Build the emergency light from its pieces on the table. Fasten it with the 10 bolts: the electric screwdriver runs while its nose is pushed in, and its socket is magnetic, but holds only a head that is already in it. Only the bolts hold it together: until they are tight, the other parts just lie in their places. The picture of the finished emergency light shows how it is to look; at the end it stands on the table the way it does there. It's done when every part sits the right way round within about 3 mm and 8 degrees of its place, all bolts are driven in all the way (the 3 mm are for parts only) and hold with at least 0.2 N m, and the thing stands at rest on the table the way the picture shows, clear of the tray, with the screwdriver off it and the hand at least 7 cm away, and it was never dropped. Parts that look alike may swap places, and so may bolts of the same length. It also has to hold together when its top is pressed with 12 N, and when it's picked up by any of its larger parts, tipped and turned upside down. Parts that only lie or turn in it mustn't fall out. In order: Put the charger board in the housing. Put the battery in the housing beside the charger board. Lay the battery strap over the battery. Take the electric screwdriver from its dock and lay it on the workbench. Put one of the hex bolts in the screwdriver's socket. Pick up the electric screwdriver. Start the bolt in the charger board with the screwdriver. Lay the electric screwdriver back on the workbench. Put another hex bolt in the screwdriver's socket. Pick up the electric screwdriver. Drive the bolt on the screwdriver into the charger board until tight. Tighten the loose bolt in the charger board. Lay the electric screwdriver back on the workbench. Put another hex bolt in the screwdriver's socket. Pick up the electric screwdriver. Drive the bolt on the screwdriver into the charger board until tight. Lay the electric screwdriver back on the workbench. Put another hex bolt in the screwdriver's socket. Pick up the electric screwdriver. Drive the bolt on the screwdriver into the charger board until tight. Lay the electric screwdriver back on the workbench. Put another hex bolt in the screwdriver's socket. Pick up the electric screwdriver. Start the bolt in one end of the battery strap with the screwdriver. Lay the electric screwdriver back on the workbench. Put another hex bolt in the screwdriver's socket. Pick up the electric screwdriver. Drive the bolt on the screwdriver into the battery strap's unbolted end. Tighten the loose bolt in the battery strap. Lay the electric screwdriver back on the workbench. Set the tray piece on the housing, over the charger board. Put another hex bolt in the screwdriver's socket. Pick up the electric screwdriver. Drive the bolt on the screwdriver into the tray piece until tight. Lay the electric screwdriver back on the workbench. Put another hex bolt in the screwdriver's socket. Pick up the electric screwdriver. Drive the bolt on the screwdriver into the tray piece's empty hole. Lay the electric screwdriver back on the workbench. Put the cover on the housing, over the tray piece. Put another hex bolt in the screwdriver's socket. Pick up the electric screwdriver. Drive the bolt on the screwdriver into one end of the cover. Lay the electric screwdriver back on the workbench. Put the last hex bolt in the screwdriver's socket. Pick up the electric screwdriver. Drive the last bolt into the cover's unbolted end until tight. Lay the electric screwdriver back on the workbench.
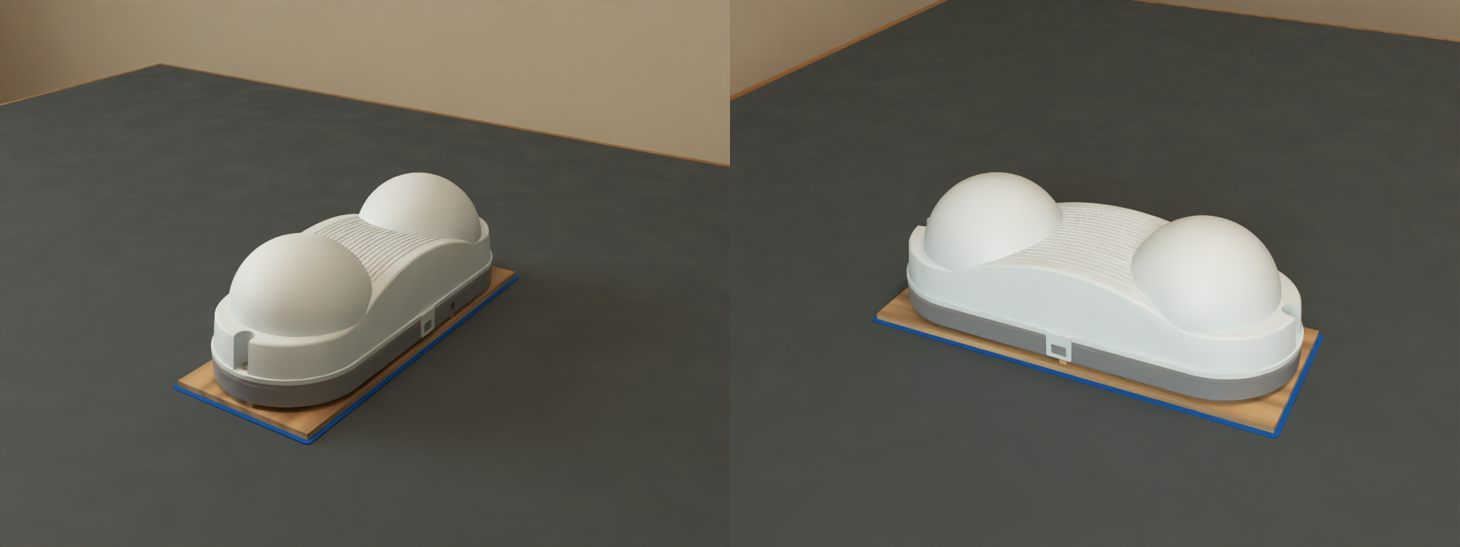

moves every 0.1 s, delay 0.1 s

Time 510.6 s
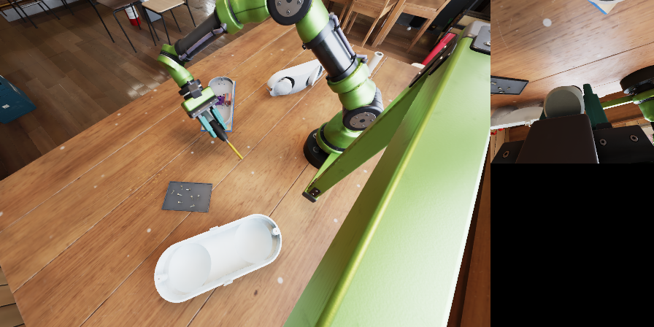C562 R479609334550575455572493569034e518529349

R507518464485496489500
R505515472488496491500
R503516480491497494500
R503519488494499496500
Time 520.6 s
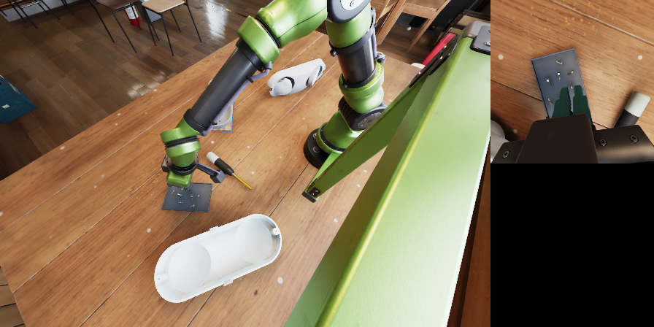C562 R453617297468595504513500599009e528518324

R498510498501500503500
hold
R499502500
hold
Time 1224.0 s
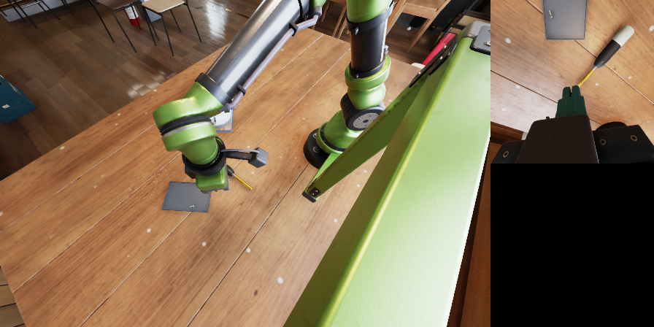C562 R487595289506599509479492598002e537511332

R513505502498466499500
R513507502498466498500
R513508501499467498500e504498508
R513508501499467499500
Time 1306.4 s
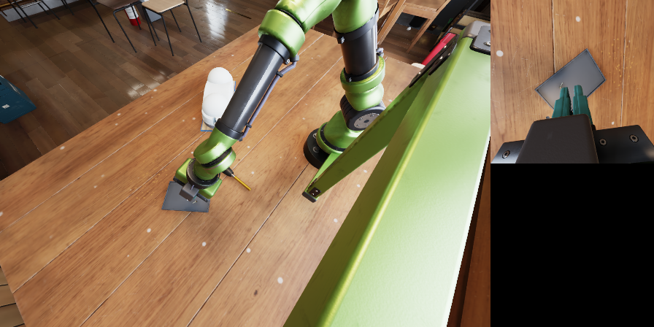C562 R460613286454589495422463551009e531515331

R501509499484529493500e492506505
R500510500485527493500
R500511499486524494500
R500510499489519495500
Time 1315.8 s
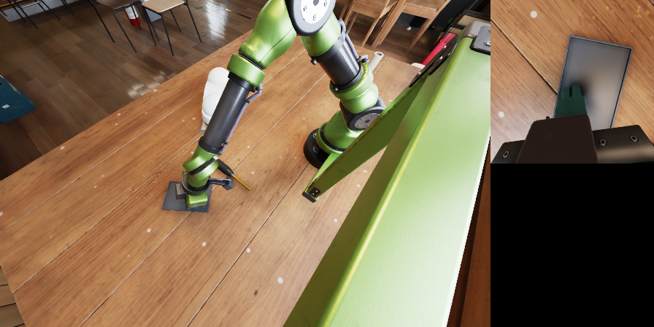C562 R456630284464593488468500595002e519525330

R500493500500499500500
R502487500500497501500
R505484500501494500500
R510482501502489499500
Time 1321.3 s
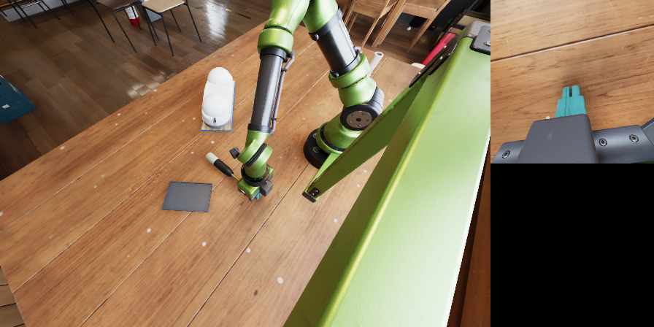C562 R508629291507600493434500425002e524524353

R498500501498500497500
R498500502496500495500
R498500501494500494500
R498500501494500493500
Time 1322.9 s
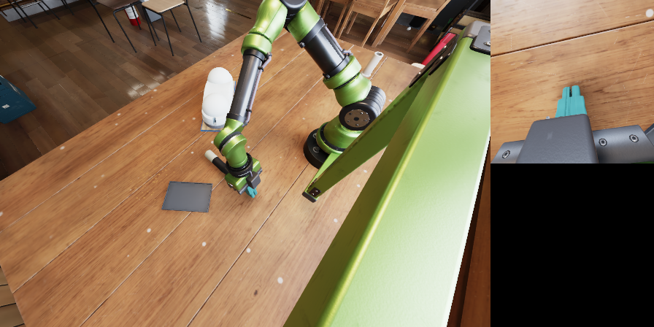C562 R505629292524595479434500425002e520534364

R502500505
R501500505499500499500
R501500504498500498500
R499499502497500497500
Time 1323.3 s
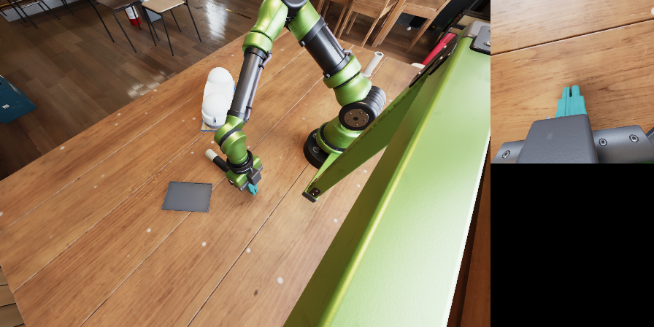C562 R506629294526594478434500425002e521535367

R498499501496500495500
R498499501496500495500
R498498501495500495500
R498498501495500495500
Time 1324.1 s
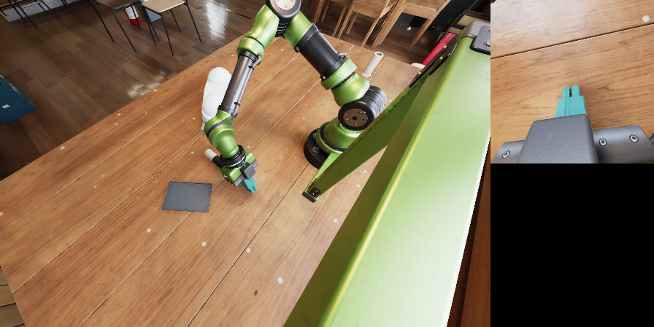C562 R506627295537587468435500424002e520542373

R502498497
R502499498
hold
hold
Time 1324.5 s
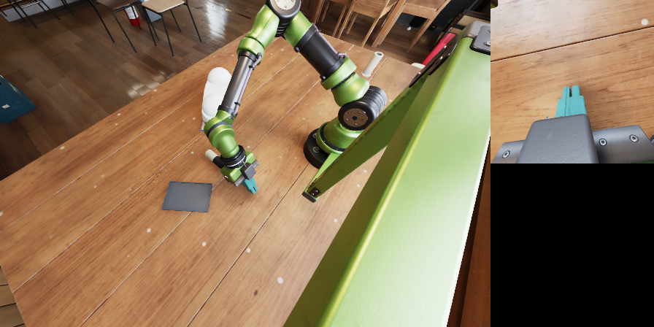C562 R506627294538587467435500424002e520542373

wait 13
R500500500500500499518
hold
R500500500500500500500
hold
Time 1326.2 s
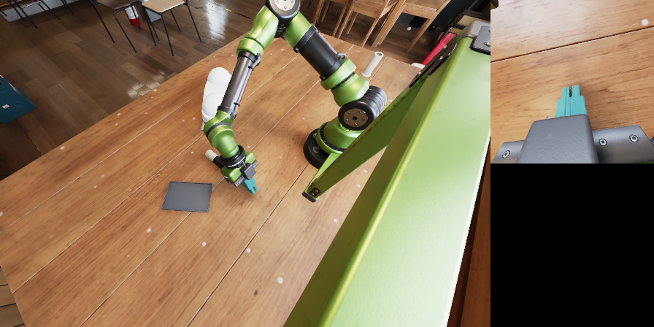C562 R506627294539586467435501424010e519542373

hold
hold
hold
hold
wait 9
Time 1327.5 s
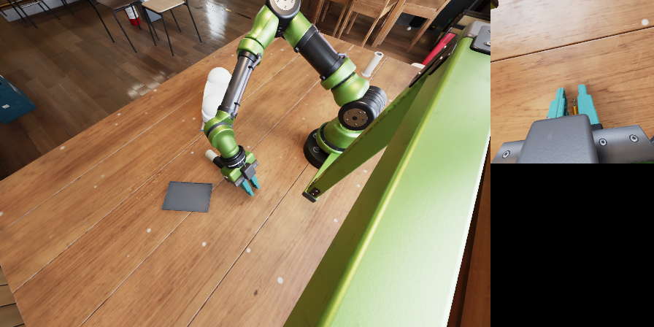C562 R506627294538586467435500424020e519542373

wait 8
R499497501
R497494502
R495489504e504498504
R494483506500501499500
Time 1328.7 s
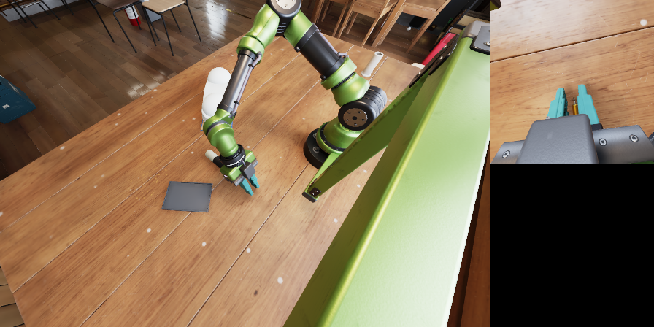C562 R506626294538586467435501424020e520542373

R492481508502505496500
R490480508505509493500
R490481508508514490500
R492484508510519486530
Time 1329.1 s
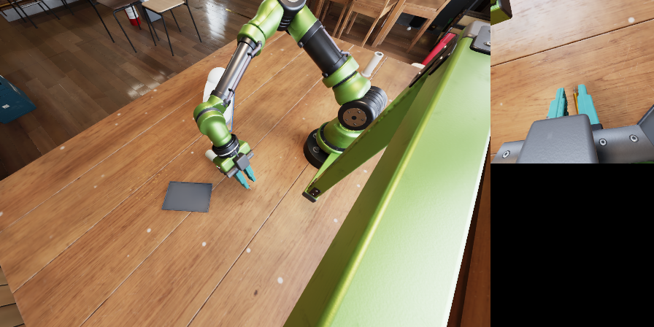C562 R502617298541585467429507430020e522539374

R492488508512522484500
R491491509513523483500
R491492509514524482500
R492493509514524482500
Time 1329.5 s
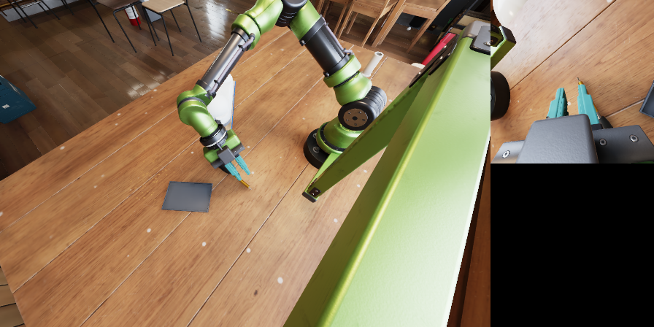C562 R498611301550580467416535459020e522536370

R492495509515523483500
R491496509515522483500
R491497508515522482500
R491498509516522482500e492507495
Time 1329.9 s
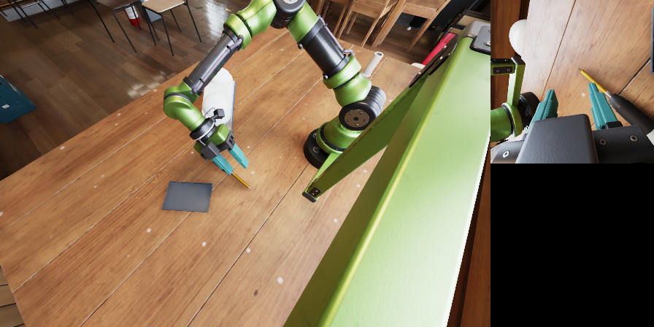C562 R494609305559573465422563500050e519536366

R491498509517522483500
R491499508517522483500
R491501508516522482500
R491502509516521482500
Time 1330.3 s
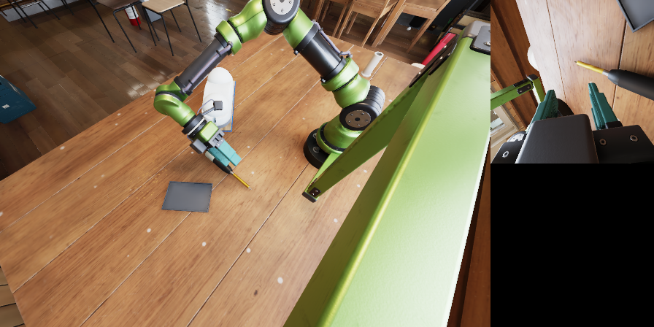C562 R490608309565565461449575541050e516538363

R491503509517521482500
R490504508518521482500
R489505508518520482500
R489506508518520482500
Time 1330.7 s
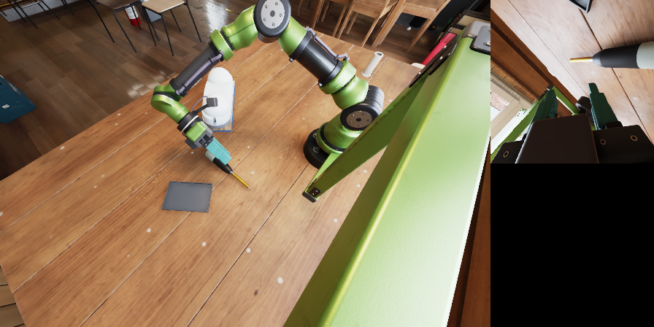C562 R486609313569557455489569571050e513542360

R489508509518520482500
R489509510518520483500
R489511509518520483500
R489513508518520482500
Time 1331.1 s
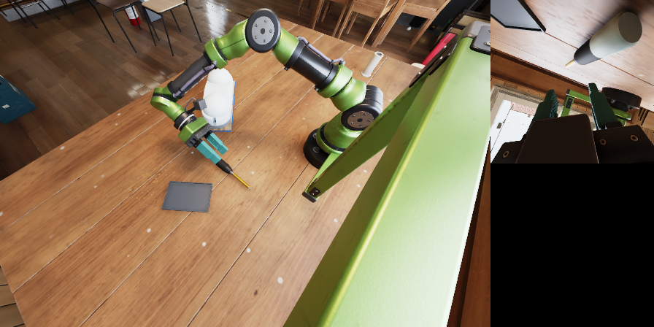C562 R481613317569551449530544585050e509547358

R489515508517518483500
R490515507514515485500
R492513506511512489500
R495510504508508493500
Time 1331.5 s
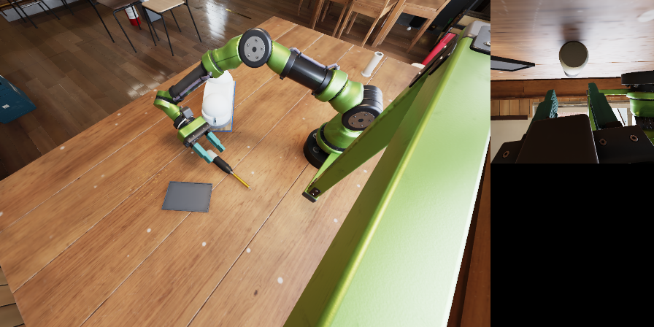C562 R476619321567547443560511579050e506554356

R497506502504504496500
R499502501501502499500
hold
R500500500
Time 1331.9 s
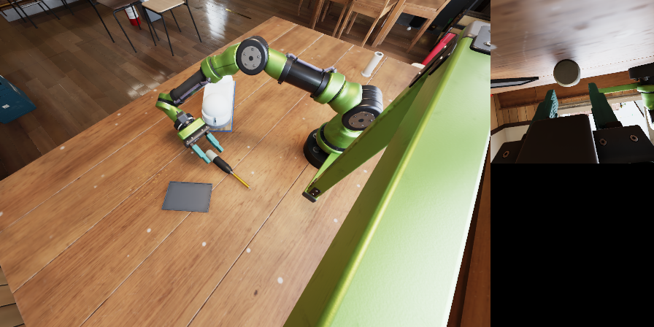C562 R474622322566547441567500574050e505557356

hold
hold
hold
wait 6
R501502499
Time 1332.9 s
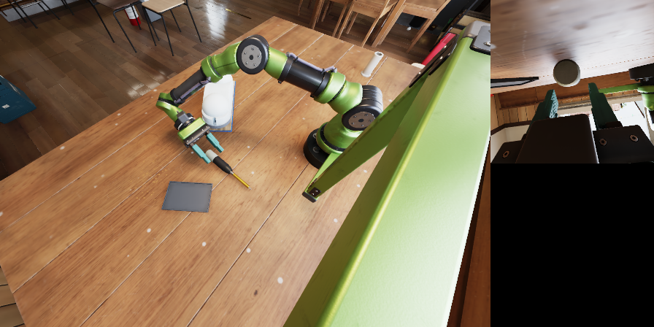C562 R474622322565547441567500574050e505557356

R503505497
R507508494
R510511492
R511512492
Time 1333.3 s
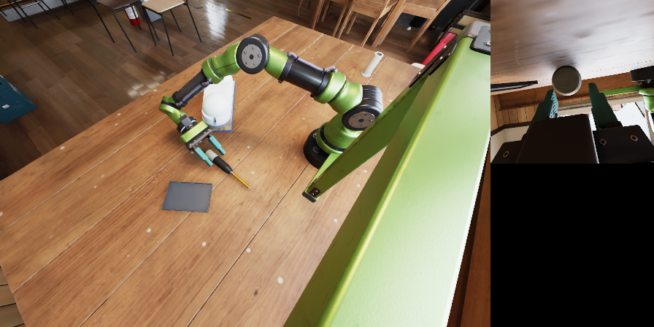C562 R477624320565547440567500574050e505556356

R511511492
R509508493
R506504496
R503502498
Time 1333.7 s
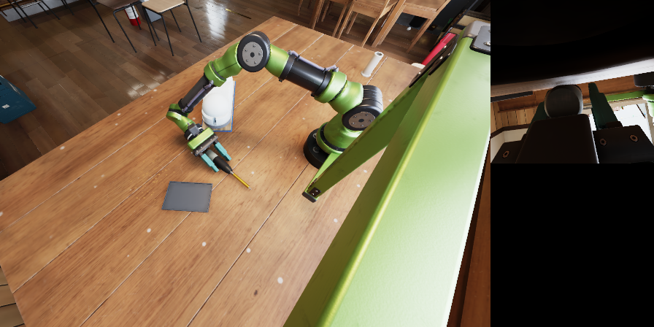C562 R481629317565547440567500574050e505555355

hold
hold
R500500500500499500460
R500500500500499500460
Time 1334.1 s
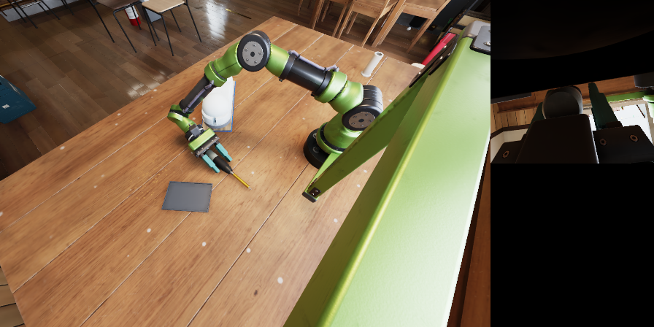C562 R481629317565547441567500574050e505554355

R500500500500500500460
R500500500500500500460
R500500500500500500490
R500500500500500500490
R500500500500500500490
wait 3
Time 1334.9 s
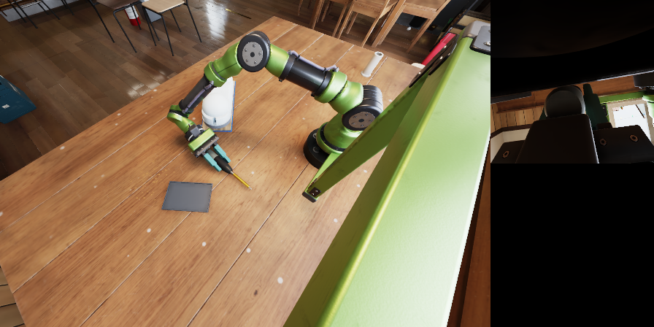C562 R481629317566547441567500574034e505554355

hold
hold
hold
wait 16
R500498500
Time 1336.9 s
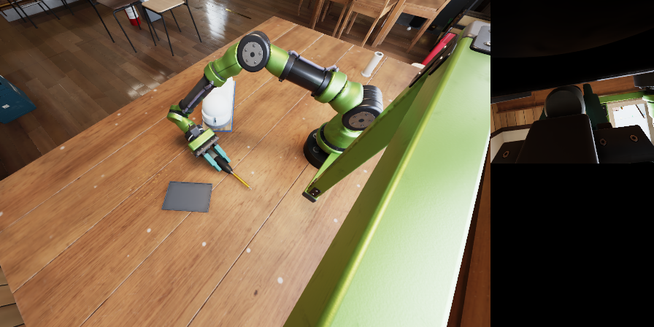C562 R481629317566547441567500574034e505554355

R500494500
R500488501501500500500
R499482501501501500500
R498479503503503500500
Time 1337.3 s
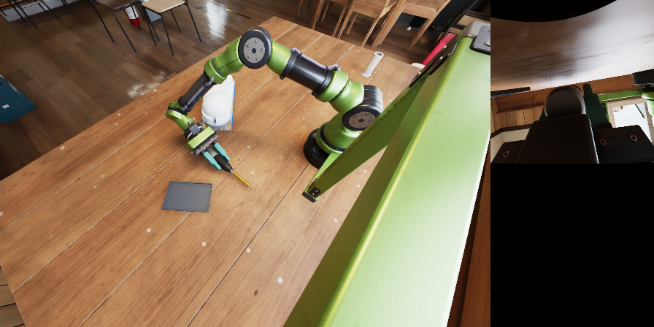C562 R481625317565548441567500574034e506552355

R497479505507504501500
R495481509511506502500
R493484512515509503500
R492486514517511503500
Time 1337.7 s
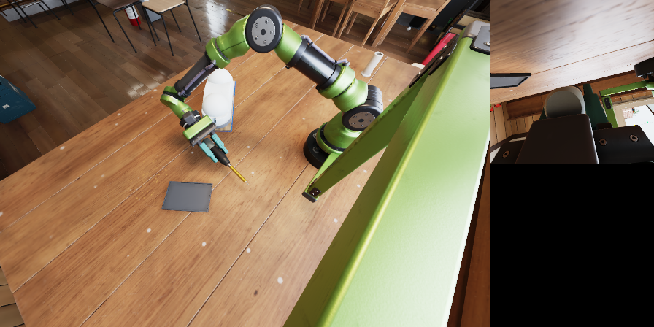C562 R480617320559557443573492568034e510543354

R493487515518511504500
R493487516519512504500
R492486517520512504500
R492486517520511504500
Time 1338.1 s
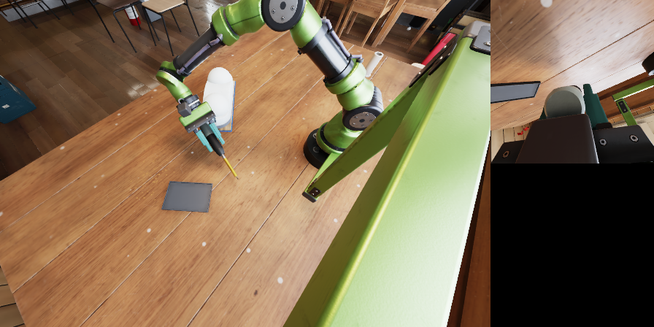C562 R476611327545575453585480549034e517531350

R492486518520512504500
R492486518519512504500
R492486517519512504500
R492485517520512504500
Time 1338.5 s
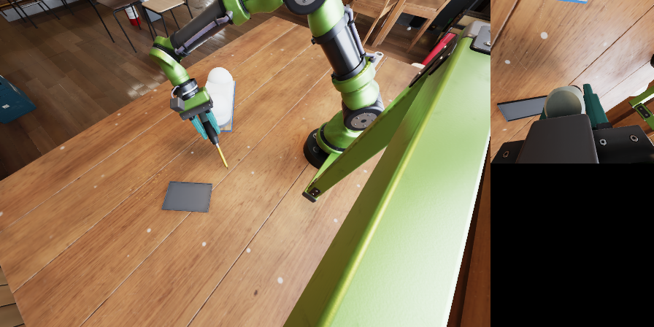C562 R473605335533590471593474525034e523522344

R493484517520512503500
R493485518519512504500
R494485519519511504500
R494484519520511504500
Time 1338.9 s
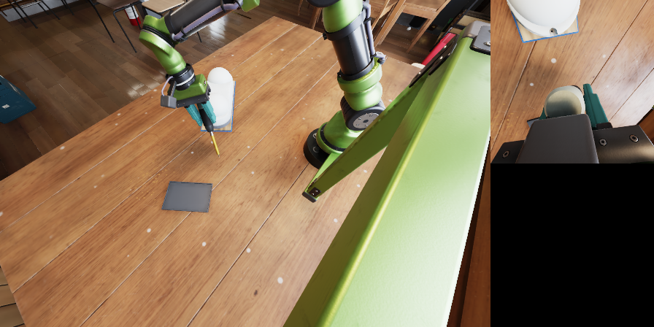C562 R470599342524597494597476499034e528517338

R493483519520512504500
R493483519519512504500
R494483519519512504500
R494484518519511504500
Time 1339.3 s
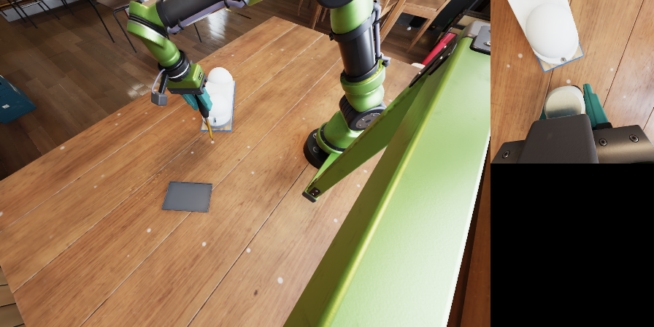C562 R467591351520596520596485476034e530515332

R494486516517510503500
R495488514514509503500
R497491510510506502500
R499494506506503501500
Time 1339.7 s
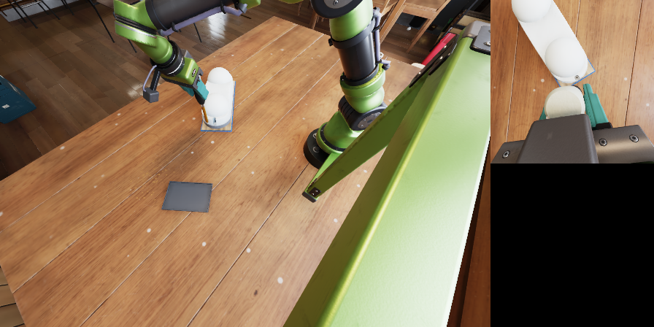C562 R465586358519590539591498460034e529516328

R500497502
R500499500501501500500
hold
hold
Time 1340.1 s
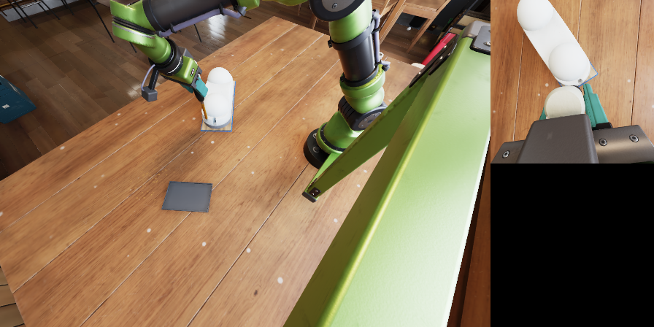C562 R464585359520588542590500457034e529517327

hold
hold
hold
hold
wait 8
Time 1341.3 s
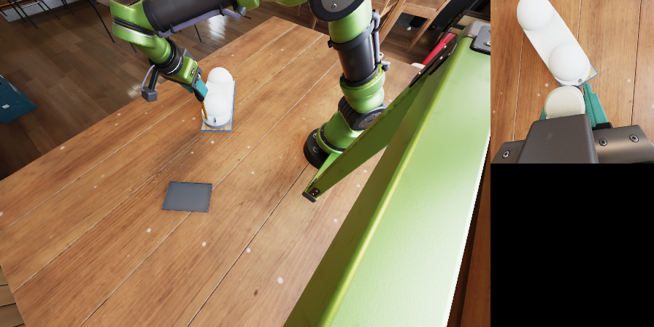C562 R464585359520588542590500457034e529517327

hold
hold
hold
hold
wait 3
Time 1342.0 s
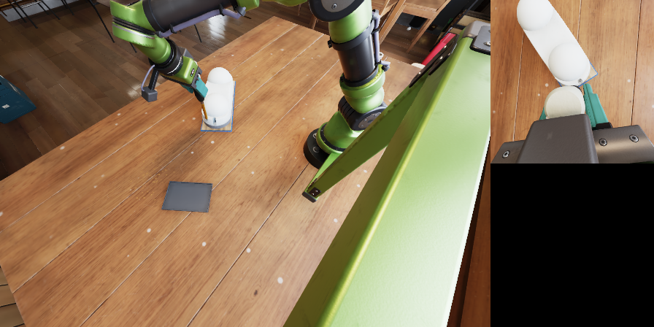C562 R464585359520588542590500457034e529517327

hold
hold
hold
hold
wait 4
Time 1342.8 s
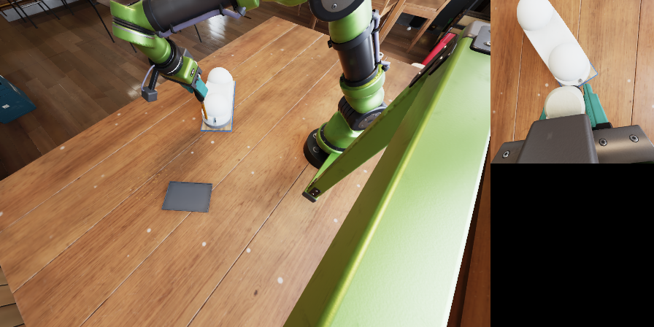C562 R464585359520588542590500457034e529517327

hold
hold
hold
hold
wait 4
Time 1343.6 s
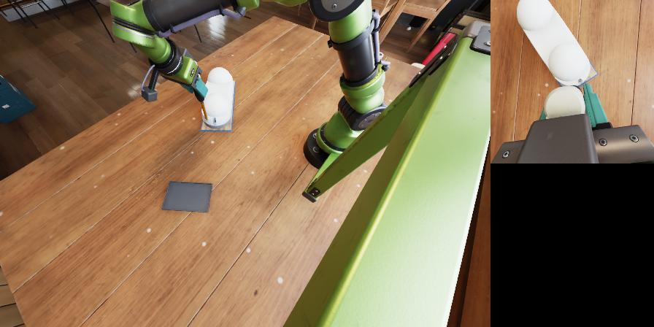C562 R464585359520588542590500457034e529517327

hold
R502500501
R505500502
R509501503
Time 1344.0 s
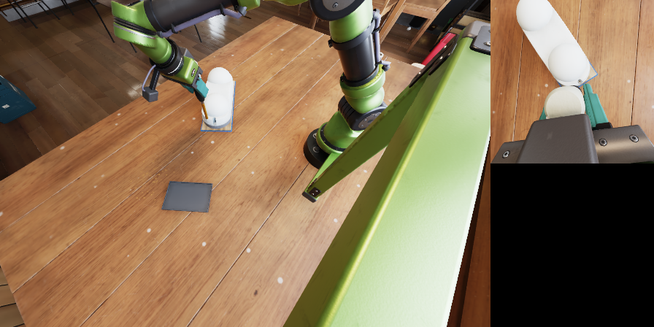C562 R465585359520588542590500457034e529517327

R511502503
R510505504
R509507505
R506507505
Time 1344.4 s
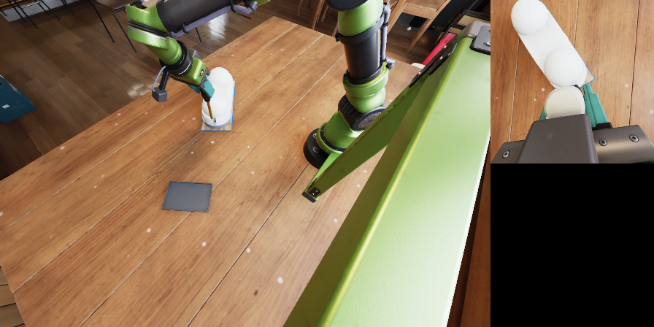C562 R470587361520588542590500457034e532514328

R502506503
R500503501
hold
hold
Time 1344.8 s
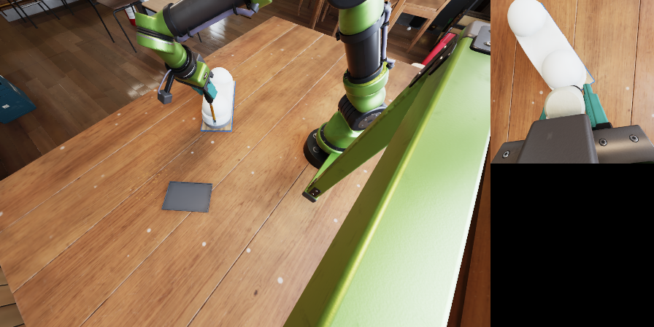C562 R471589362520588542590500457034e532514328

hold
hold
hold
hold
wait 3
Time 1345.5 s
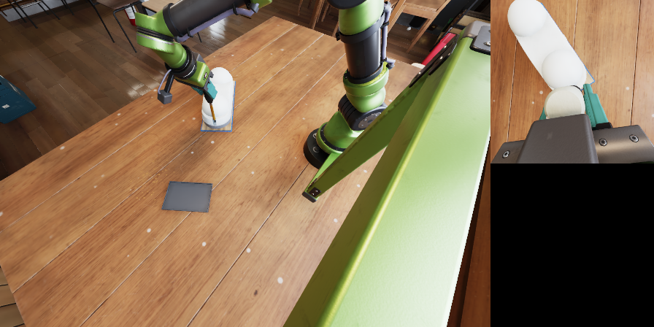C562 R471589362520588542590500457034e532514328

hold
hold
hold
hold
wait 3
